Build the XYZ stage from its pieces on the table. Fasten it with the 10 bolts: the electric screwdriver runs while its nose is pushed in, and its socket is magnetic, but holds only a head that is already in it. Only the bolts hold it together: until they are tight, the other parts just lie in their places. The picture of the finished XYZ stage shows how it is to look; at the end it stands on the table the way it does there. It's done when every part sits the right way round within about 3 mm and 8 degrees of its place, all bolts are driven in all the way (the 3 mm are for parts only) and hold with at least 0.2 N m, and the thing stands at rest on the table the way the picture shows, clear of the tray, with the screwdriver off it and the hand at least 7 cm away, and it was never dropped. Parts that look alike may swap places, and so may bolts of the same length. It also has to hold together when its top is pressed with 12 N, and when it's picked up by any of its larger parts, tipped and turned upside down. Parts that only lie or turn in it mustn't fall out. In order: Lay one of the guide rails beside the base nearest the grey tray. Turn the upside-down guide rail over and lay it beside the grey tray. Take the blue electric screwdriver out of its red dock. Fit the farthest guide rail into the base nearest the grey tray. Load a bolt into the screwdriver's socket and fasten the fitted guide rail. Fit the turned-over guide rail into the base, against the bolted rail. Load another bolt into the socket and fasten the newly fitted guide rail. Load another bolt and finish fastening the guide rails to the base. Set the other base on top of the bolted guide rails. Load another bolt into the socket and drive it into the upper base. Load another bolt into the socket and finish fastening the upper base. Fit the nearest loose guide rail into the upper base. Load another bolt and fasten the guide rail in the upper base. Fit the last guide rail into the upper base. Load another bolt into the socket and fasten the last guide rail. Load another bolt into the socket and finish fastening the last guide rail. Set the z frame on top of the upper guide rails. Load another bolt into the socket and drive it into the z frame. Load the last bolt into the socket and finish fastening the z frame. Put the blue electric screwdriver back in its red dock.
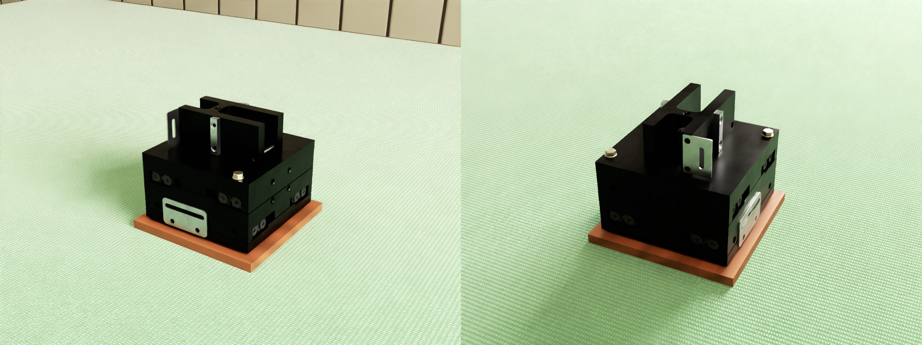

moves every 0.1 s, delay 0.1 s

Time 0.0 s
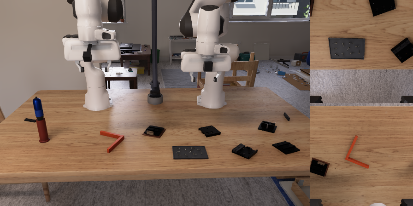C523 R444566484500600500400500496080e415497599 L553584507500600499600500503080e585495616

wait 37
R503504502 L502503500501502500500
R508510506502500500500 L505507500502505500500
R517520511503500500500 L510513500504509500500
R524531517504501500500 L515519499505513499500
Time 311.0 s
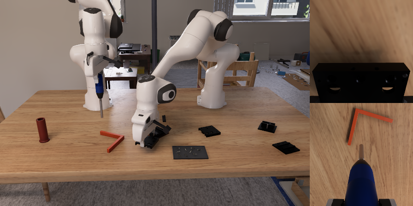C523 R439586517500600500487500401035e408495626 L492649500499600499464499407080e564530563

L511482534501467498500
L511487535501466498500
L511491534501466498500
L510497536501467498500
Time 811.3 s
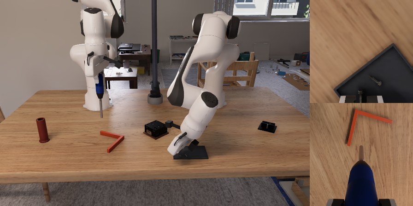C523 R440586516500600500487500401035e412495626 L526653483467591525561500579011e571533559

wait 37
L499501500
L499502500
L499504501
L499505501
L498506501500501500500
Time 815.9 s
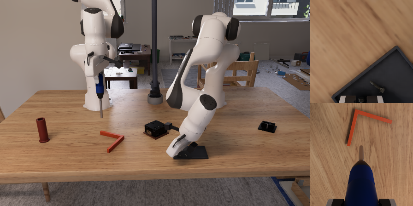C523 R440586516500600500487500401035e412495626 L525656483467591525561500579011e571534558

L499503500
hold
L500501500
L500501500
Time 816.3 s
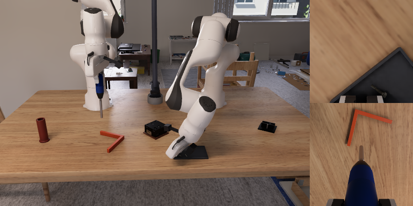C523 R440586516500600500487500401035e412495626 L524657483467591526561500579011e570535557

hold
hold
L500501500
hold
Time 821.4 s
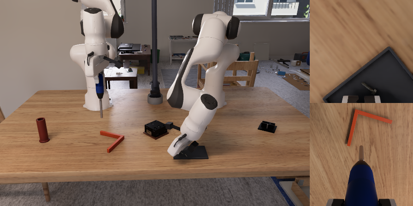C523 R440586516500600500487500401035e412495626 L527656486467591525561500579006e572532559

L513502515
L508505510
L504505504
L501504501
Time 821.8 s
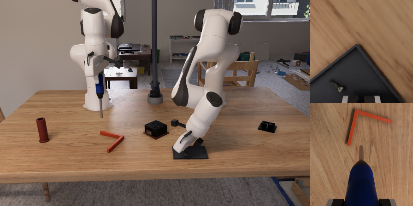C523 R440586516500600500487500401035e412495626 L532656492467591525561501579006e574528561

L500504501
hold
hold
L500500500500500500505
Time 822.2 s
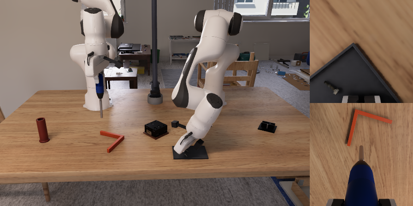C523 R440586516500600500487500401035e412495626 L533658493467591525561500579006e574529561

hold
hold
hold
L500499500
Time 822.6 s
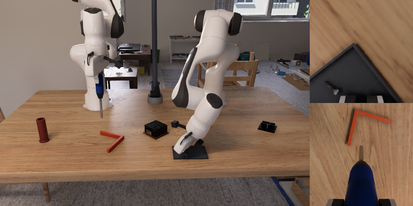C523 R440586516500600500487500401035e412495626 L533658493467591525561500579011e574529561

L500496500
L501493499499500498500
L502491498496500495500
L503493498493500491500
L504496496490500488500
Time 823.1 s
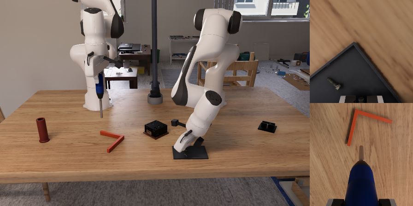C523 R440586516500600500487500401035e412495626 L533655492470592523561500579011e573527562

L505498496489500486500
L506499495488501484500
L505498495489501486500
L504498496491500489500
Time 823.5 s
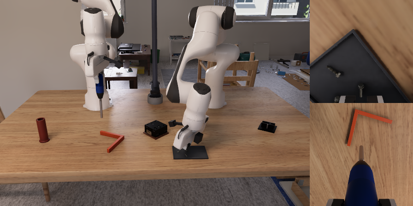C523 R440586516500600500487500401035e412495626 L535654490488599509561500579011e566524567

L503499497494500493500
L501500500497501496500
L501501500
hold
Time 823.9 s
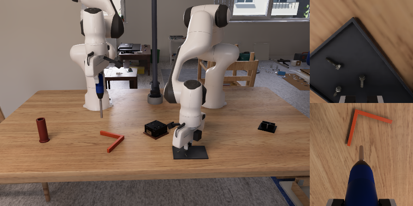C523 R440586516500600500487500401035e412495626 L537653489499600500562501579011e561523570

hold
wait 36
L500500500500500500503
hold
L500501500
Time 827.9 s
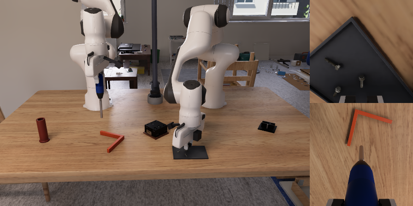C523 R440586516500600500487500401035e412495626 L536654489500600499562500579011e561523570

L500503500500500500497
L500505500
L500506500
L500506500
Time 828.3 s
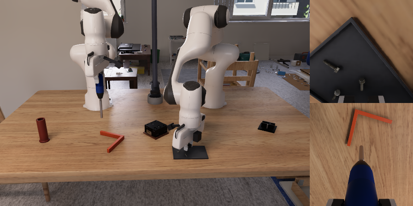C523 R440586516500600500487500401035e412495626 L536655489500600500562500579011e561524570

L500506500
L500505500
L500505501
L501504501
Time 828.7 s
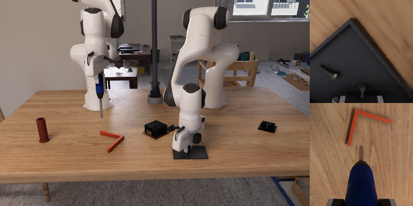C523 R440586516500600500487500401035e412495626 L536657489500600500562500579011e560525569

L501503500500500500503
L500502500
hold
L500501500500500500497
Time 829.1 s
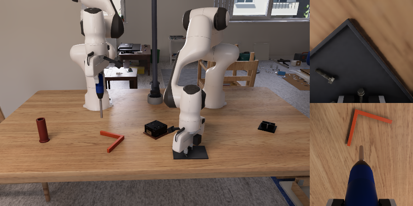C523 R440586516500600500487500401035e412495626 L537659490500600500562500579014e560526568

hold
hold
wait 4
L500500500500500500503
hold
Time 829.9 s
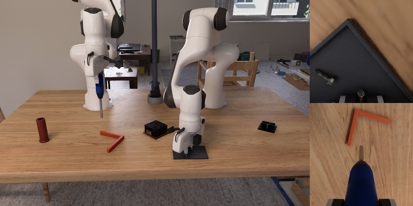C523 R440586516500600500487500401035e412495626 L537659489500600500562500579011e560526568

hold
L500500500500500500497
hold
L500500500500500500497
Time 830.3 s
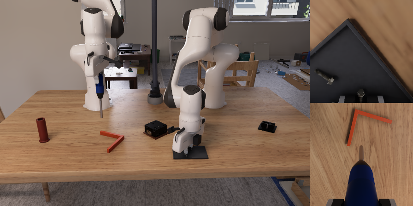C523 R440586516500600500487500401035e412495626 L537659489500600500562500579011e560526568

hold
L500500500500500500497
hold
hold
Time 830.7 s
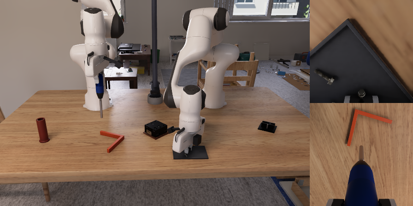C523 R440586516500600500487500401035e412495626 L537659489500600500562500579002e560526568

hold
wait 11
R505498501 L500498500
R514497503 L500494500
R528495506 L499488502501499502500
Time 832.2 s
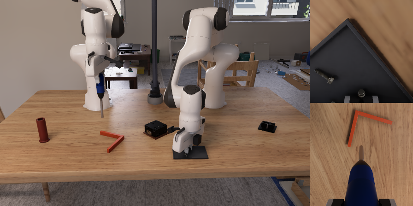C523 R441585516500600500487500401035e412495626 L537658489500600500562500579002e560526568

R540493509 L498484505503498504500
R548491511500500499500 L496482514507494510500
R551491511 L492483523511490517500e523483506
R552491511 L491484530514488523500
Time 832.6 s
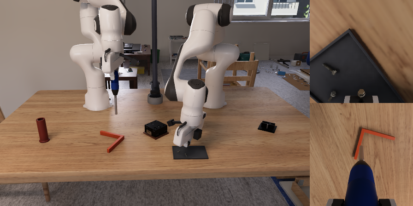C523 R459583520500600500486500401035e413495626 L535652494489599506557501582002e564522570

R553491511 L488484534516486527500
R553490512 L488483534516485529500
R551491512500500499500 L488482533514486530500
R551491513499500498500 L488482533512486531500
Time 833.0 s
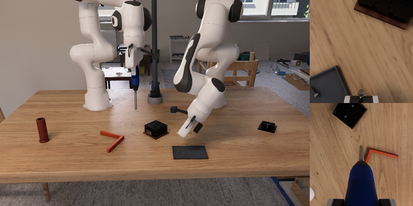C523 R482579525500600500486500401035e416495622 L530645508450585519538501592002e576515573

R552491514 L487482532511486532500
R554492513500499499500 L487483532509486532500
R554492512 L489483532507486533500
R550494510 L490483532505486533500
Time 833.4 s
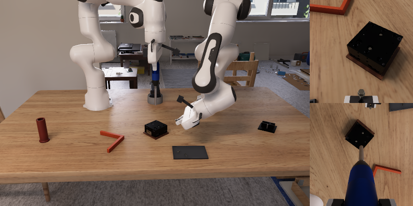C523 R504576531502600500486500401035e421495616 L525638522415551514517502598002e586512575

R544496508500500498500 L491483530504487531500
R531503505 L493485524503489526500
R517509503 L497490515502492518500
R506512501 L499495508501496510500
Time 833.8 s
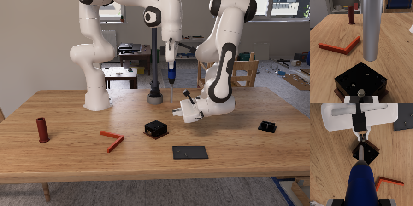C523 R521575534503600500486500401035e426497607 L522631533401514498498501600002e593513574

R501509501 L499498503
R500505500
hold
hold
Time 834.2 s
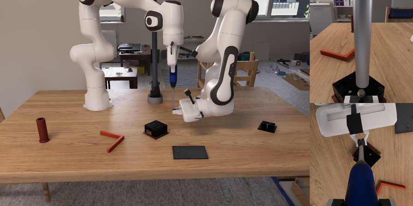C523 R522579535503600500486500401035e427497605 L521630535400508496496500600002e595514572

hold
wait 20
R499501500
R499503500
R499504500
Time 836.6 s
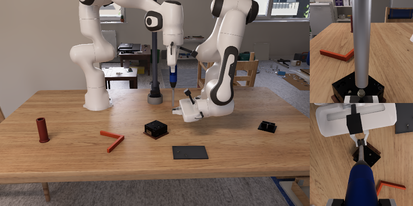C523 R522580535503600500486500401035e427497605 L521630535400508497497500600002e595514572

R499504500
R500504500
R500503500
R500502500
